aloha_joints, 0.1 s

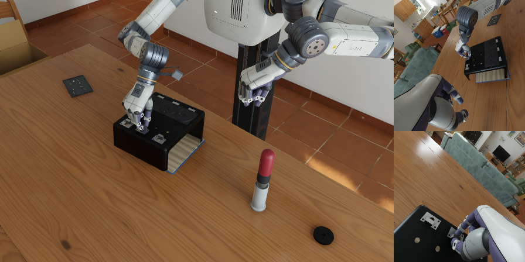R joints 55 12 -62 92 25 -85 55, 589 34 912, -1 3 -100, 99 16 -1, 0, tips 16 37 123, 16 56 124, 6 45 63, -10 43 56, -22 42 51. L joints 59 87 -47 118 106 -66 -20, 440 329 1072, 0 0 -100, -64 77 0, 4, tips 16 -33 124, 16 -61 125, 6 -43 74, -10 -40 66, -22 -40 59. Torso joints 708. Base. Camera 1076 710 1611, -55 -50 -66, -67 74 0
[1.033, 1.516, -0.822, 2.063, 1.858, -1.159, -0.355, 0.04, 0.016, -0.033, 0.124, 0.016, -0.061, 0.125, 0.006, -0.043, 0.074, -0.010, -0.040, 0.066, -0.022, -0.040, 0.059, 0.961, 0.210, -1.088, 1.611, 0.443, -1.482, 0.955, 0.00, 0.016, 0.037, 0.123, 0.016, 0.056, 0.124, 0.006, 0.045, 0.063, -0.010, 0.043, 0.056, -0.022, 0.042, 0.051, 0.708, 0.000, 0.000, 0.000]

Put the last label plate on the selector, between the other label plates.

[1.033, 1.516, -0.822, 2.063, 1.858, -1.159, -0.355, 0.05, 0.016, -0.034, 0.124, 0.016, -0.061, 0.125, 0.006, -0.043, 0.074, -0.010, -0.040, 0.066, -0.021, -0.040, 0.059, 0.962, 0.209, -1.090, 1.601, 0.454, -1.473, 0.936, 0.00, 0.017, 0.044, 0.121, 0.018, 0.048, 0.121, 0.006, 0.045, 0.063, -0.010, 0.043, 0.055, -0.021, 0.042, 0.051, 0.708, 0.000, 0.000, 0.000]
